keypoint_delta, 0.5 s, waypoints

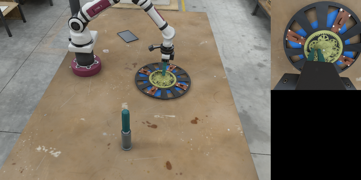R 161 770 951, -1 100 0, -20 0 -98, 11. Camera 1563, 0 69 72, 100 0 0

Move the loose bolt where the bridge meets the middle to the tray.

R500504500
